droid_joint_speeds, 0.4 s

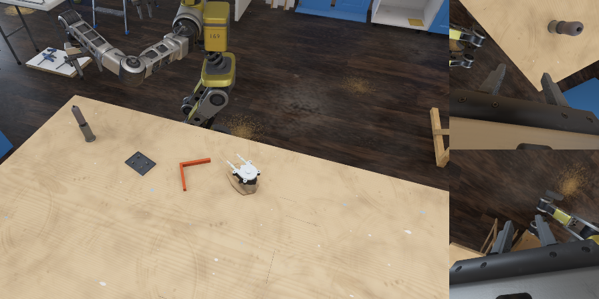R joints 103 58 -84 125 -74 100 -50, 339 -206 248, 0 0 -100, -87 -50 0, 40. L joints 98 66 -74 97 -83 112 -32, 421 356 287, 1 -1 -100, 91 41 0, 66. Torso joints 365. Base. Camera -212 1349 1002, 5 -64 -76, -100 -8 -1

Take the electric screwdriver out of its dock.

[-0.02, 0.01, -0.02, 0.01, -0.03, -0.02, 0.00, 0.63, 0.19, -0.14, -0.20, -0.95, -0.29, 0.00, 0.00, 0.40, 0.012, 0.000, 0.000, 0.000]
